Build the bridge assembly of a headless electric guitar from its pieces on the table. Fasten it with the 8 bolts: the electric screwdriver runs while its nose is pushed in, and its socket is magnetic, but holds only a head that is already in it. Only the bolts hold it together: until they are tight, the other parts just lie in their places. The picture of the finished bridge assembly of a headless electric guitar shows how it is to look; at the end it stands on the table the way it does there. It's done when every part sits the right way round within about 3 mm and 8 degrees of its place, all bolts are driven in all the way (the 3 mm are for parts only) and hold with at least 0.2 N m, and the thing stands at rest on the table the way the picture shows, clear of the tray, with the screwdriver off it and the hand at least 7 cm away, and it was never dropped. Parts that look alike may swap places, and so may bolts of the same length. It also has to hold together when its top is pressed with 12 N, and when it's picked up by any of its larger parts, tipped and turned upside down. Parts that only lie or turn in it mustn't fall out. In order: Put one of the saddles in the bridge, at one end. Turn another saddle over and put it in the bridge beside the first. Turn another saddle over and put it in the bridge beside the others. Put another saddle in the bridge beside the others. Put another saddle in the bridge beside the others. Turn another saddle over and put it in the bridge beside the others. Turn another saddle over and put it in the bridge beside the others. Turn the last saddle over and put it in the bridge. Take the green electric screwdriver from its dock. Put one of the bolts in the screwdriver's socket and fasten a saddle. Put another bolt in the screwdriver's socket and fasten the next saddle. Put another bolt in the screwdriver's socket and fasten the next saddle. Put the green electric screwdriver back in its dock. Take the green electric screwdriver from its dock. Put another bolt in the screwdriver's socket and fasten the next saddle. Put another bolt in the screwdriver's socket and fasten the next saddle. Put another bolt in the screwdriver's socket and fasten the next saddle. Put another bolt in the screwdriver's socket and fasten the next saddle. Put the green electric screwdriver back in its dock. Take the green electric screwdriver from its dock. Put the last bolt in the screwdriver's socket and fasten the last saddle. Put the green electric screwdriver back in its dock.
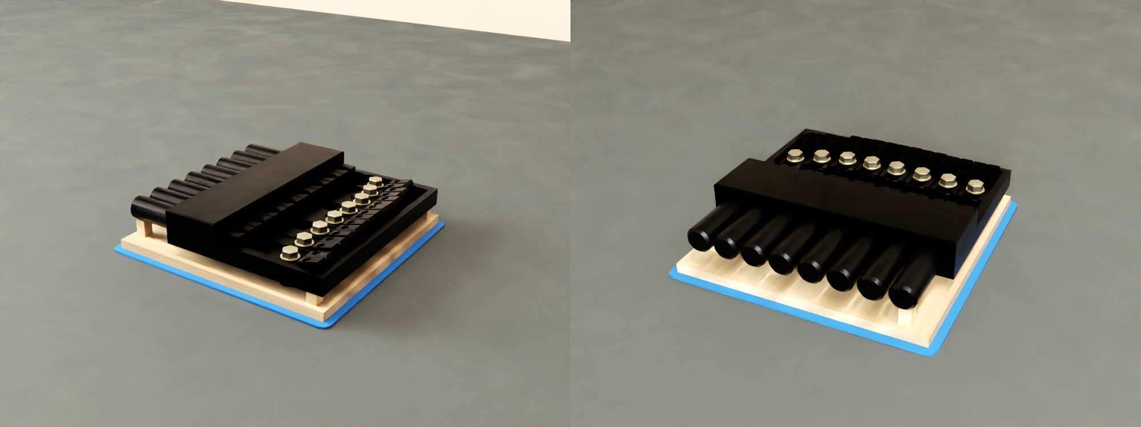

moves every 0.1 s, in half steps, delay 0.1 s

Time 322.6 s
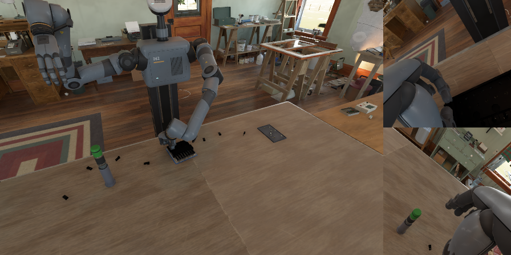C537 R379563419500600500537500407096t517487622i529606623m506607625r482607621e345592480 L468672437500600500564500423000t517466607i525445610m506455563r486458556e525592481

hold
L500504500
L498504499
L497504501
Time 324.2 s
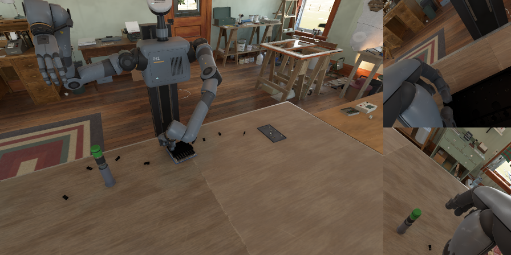C537 R379563419500600500537500407096t517487622i529606623m506607625r482607621e345592480 L467674437500600500564500423000t517466607i525445609m506455563r486458556e523594481

hold
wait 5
L500502500
L500504500
L498504499
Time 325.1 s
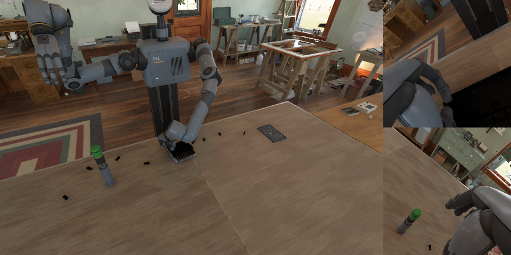C537 R379562419500600500537500407096t517487622i529606623m506607625r482607621e345592480 L467674437500600500564500423000t517466607i525445609m506455563r486458556e523594481

hold
L497502501t501492497
L499502502
hold
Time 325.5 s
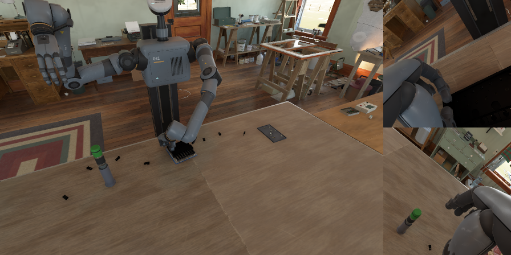C537 R380562419500600500537500407096t517487622i529606623m506607625r482607621e345592480 L467675437500600500564500424000t517467608i525445609m506455563r486458556e523594481

L502502501
hold
L500502500t501495498i500505498
Lt500498499i500501499
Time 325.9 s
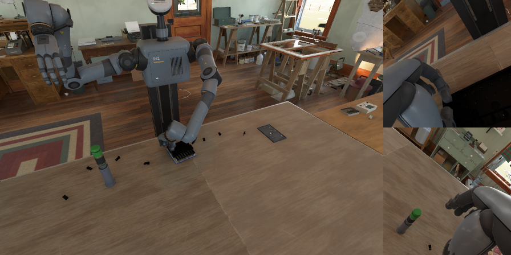C537 R379563419500600500537500407096t517487622i529606623m506607625r482607621e345592480 L467675437500600500564500423000t517466608i525445609m506455563r486458556e523594481

L498500499t500501500i500499500
Lt500502500i500498500
Lt500503500i500497500
Lt500503500i500496500
Lt500503500
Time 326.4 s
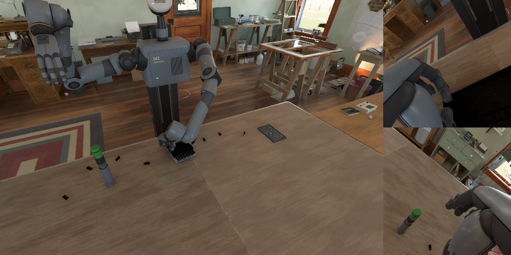C537 R379563419500600500537500407096t517487622i529606623m506607625r482607621e345592480 L467675437500600500564500423002t517468608i525444609m506455563r486458556e523594481

Lt500503500i500497501
Lt500503500i500499500
L503492499t500503501
L502482496t500507501i501494500m500501502r500501502
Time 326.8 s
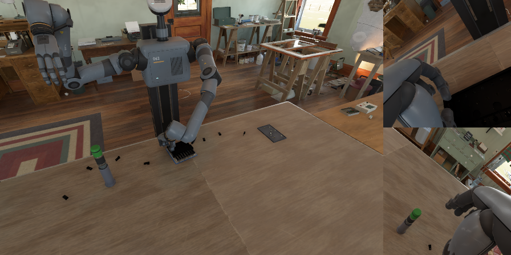C537 R379562419500600500537500407096t517487622i529606623m506607625r482607621e345592480 L467675437500600500564500423005t517469607i525441609m506455563r486458556e523594481

L494470493t500507500m500501506r500501505
L488466493t500501500m500502507r500502507
L489478495t500498500m500501507r500502506
L496492498m500500506r500501505
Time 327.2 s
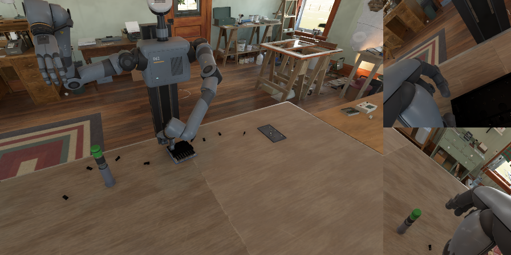C537 R380563419500600500537500407096t517487622i529606623m506607625r482607621e345592480 L466669436500600500564500423014t517476608i526435609m506456568r487459561e523591480

hold
Lt500499500r500500502
L500500500
Lr500500501
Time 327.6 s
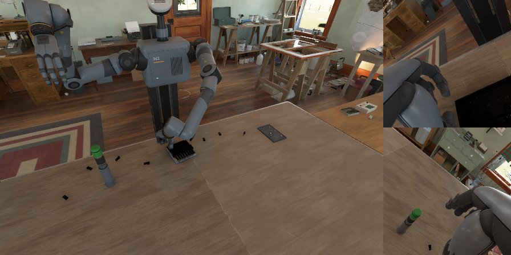C537 R380563419500600500537500407096t517487622i529606623m506607625r482607621e345592480 L466668435500600500564500423011t517473608i526435609m506456574r487460566e523591480

hold
hold
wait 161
L500476500
L499446502
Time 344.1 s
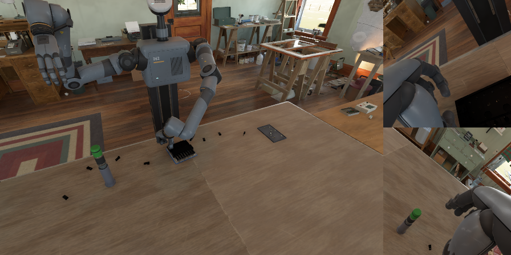C537 R379563419500600500537500407096t517487622i529606623m506607625r482607621e345592480 L466668435500600500564500423011t517472608i526435609m506456574r487460567e523591480

L502426501
L502422501
L502422501
L500424500
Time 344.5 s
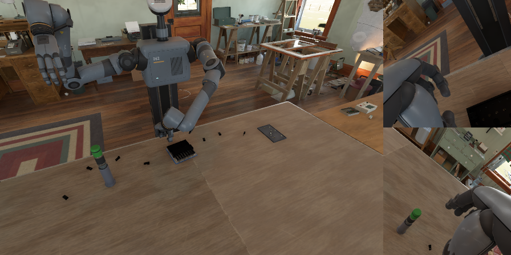C537 R379563419500600500537500407096t517487622i529606623m506607625r482607621e345592480 L466655436500600500564500423011t517472608i526435609m506456574r487460567e527582479

L500446500
L500478500
hold
hold
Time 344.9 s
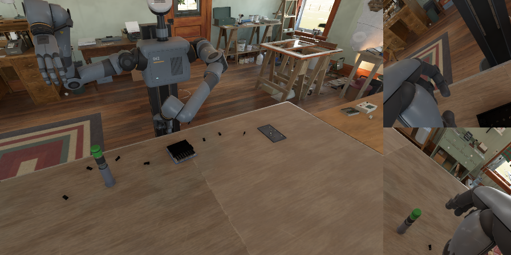C537 R379563419500600500537500407096t517487622i529606623m506607625r482607621e345592480 L466643436500600500564500423011t517472608i526435609m506456574r487460567e529576480

L502500501
hold
hold
hold
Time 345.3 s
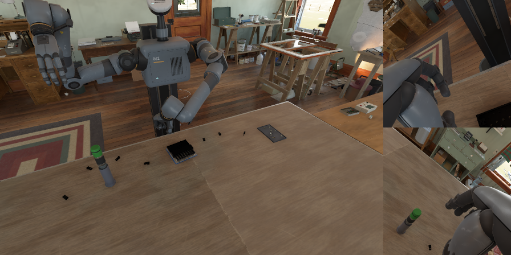C537 R379563419500600500537500407096t517487622i529606623m506607625r482607621e345592480 L466644436500600500564500423011t517472608i526435609m506456574r487460567e529576480

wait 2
L498500499
L491500500500498504500
L480498500500494511500
L470496500498490519500e510506502
L458490497499486528500
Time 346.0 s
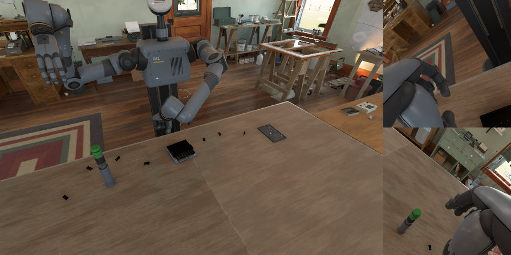C537 R379563419500600500537500407096t517487622i529606623m506607625r482607621e345592480 L464643435496600500566502425011t517472608i526435609m506456574r487460567e529577480

L446484494498482534500e517516505
L439478490499476541500
L434464482499470546500e528528510
L438454472500462548500e530528511
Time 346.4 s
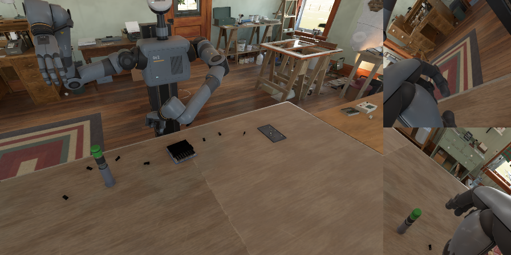C537 R379563419500600500537500407096t517487622i529606623m506607625r482607621e345592481 L452641434473596497573519434011t517472608i526435609m506456574r487460567e533581481

L445444462503454552500e535534515
L456434450507448553500e537540521
L476434441512442551500e538544523
L498436431518436549500e540546529
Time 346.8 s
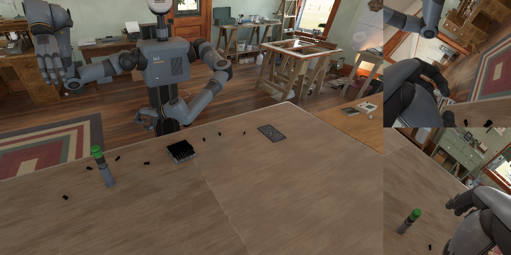C537 R379563419500600500537500407096t517487622i529606623m506607625r482607621e345592480 L439629427443581486578548460011t517472608i526435609m506456574r487460567e539588484

L522446425524432544500e540548533
L546460422531430538500e541552536
L565482426538430532500e541554540
L582506438545432527500
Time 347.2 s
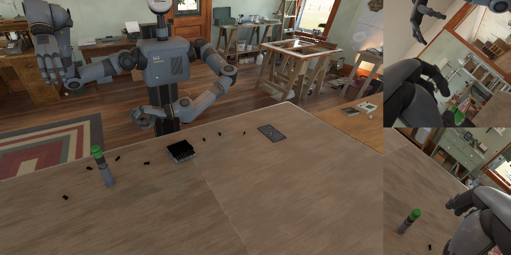C537 R379563419500600500537500407096t517487622i529606623m506607625r482607621e345592480 L441617411431565468567574507011t517472608i526435609m506456574r487460567e547597490

L597526453547438517500
L611544471546444505500e539542555
L623556489541452492500e541538560
L626566516536468474500e542536562
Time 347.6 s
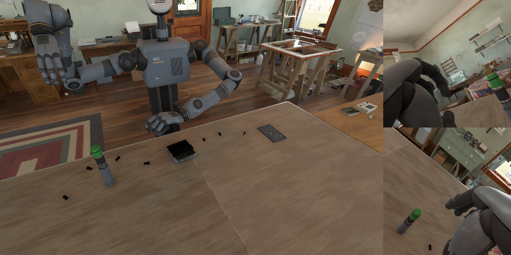C537 R379563419500600500537500407096t517487622i529606623m506607625r482607621e345592480 L460621400440569460542570558011t517472608i526435609m506456574r487460567e556606500

L628564537528482462500e542528562
L615556557524500456500e539518561
L599548572521514457500e533510558
L585540586520524461500e532506556
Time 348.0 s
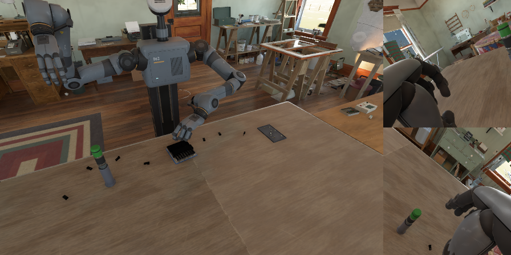C537 R380562419500600500537500407096t517487622i529606623m506607625r482607621e345592480 L487635407464588470546545577011t517472608i526435609m506456574r487460567e564613513

L572532595518532464500e529504552
L559524598518538469500e525500548
L551516597517542472500e521496542
L543510591512544477500e518496539
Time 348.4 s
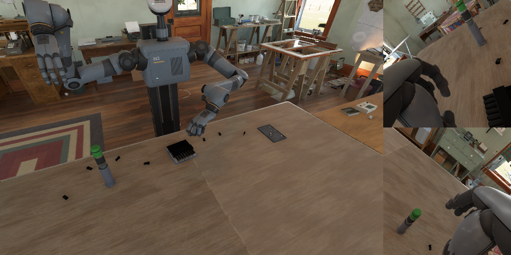C537 R379562419500600500537500407096t517487622i529606623m506607625r482607621e345592480 L503643427484598487570520568011t517472608i526435609m506456574r487460567e571614525

L534506585510542483500e515496535
L528502576508538486500e513496530
L524500565507534488500
L519498552506530492500e508496517
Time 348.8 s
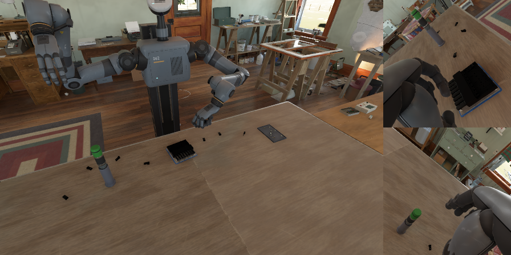C537 R379563419500600500537500407096t517487622i529606623m506607625r482607621e345592480 L512644446495600497589506545011t517472608i526435609m506456574r487460567e574613534

L514496537504522495500
L507498525503514497500
L504498511
L501500503
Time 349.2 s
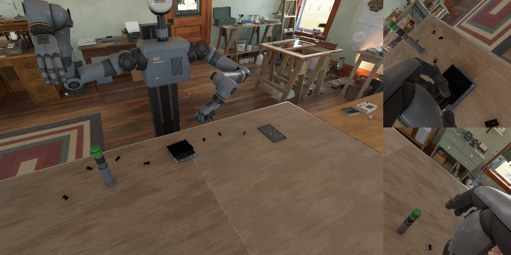C537 R379563419500600500537500407096t517487622i529606623m506607625r482607621e345592480 L515644455499600500595501530011t517472608i526435609m506456574r487460567e576612537

hold
hold
hold
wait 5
L500526500
